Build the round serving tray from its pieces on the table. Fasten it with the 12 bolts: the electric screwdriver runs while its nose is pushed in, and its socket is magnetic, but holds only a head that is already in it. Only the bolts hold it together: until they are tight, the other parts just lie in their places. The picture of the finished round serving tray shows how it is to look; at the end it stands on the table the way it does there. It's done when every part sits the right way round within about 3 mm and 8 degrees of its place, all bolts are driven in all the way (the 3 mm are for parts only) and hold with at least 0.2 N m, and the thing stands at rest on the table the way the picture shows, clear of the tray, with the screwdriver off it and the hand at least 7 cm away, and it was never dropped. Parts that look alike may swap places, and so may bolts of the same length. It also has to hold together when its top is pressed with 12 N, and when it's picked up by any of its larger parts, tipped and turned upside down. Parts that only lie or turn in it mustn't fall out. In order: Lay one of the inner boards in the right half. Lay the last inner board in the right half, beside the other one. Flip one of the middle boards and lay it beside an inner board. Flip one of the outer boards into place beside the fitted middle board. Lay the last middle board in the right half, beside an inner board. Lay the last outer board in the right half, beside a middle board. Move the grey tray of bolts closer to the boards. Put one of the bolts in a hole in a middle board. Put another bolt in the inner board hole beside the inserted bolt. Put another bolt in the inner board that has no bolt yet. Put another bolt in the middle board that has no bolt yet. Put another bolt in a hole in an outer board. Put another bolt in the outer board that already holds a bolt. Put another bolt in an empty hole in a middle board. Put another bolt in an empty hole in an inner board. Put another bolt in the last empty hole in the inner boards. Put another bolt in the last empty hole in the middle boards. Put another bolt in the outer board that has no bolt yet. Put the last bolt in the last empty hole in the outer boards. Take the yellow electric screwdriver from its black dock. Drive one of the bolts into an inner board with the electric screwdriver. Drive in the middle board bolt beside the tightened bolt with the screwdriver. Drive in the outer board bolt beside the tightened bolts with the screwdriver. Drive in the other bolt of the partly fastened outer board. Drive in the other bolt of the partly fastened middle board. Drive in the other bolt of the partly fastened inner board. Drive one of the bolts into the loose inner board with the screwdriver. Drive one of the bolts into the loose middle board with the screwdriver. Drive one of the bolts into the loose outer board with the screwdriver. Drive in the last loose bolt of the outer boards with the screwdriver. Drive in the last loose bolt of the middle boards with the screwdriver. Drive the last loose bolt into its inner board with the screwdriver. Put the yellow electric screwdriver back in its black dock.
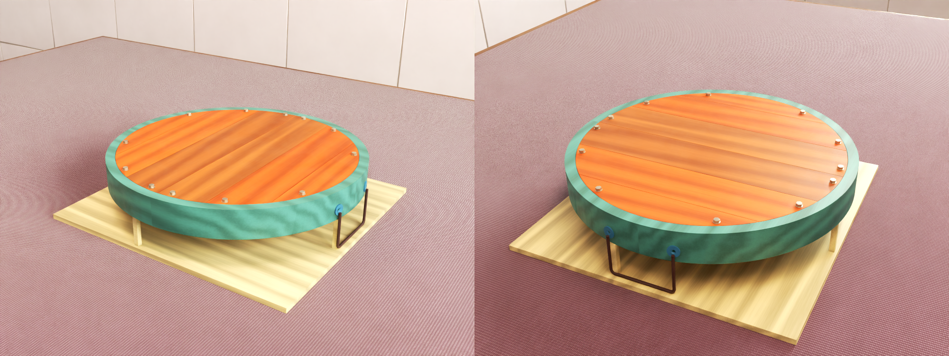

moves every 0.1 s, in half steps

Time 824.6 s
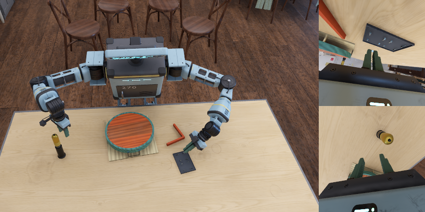C546 R375817501500600501423500564044e333784561 L545860506431568475543510410006e610797587

L474460503530484502500
L466470506532484501500
L462474505532482501500
L457480504532480501500
L454482505531480499500e488482466
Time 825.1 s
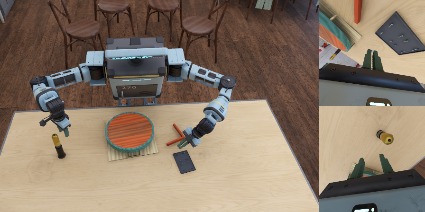C546 R375817501500600501423500564044e333784561 L535853507434573485557536426006e608792581

L450484506529480500500
L448484507529480498500
L443486506530480498500
L443490506530480498500
L440488507530480498500e472478454
